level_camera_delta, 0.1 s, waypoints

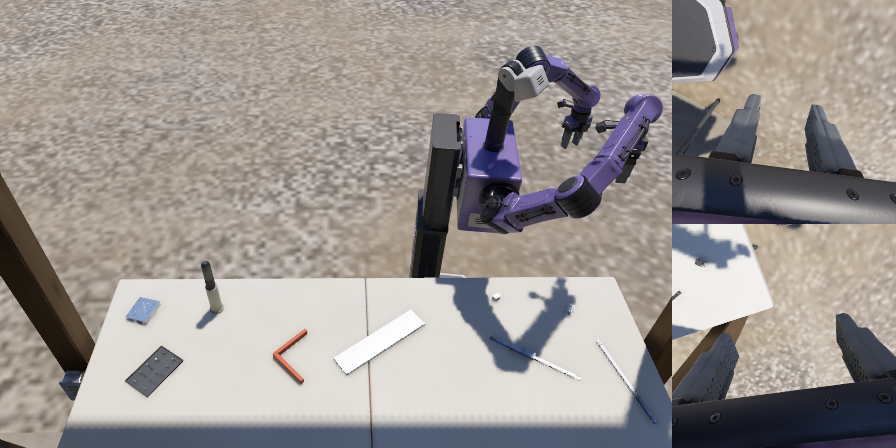R 835 1068 1328, 0 100 1, 14 -1 99, 94. L 894 1306 1784, -1 100 0, 92 1 39, 44. Base. Camera 1486, -1 70 72, 100 2 0

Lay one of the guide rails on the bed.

R498499500500500500500 L498499500500500499500 B513500500
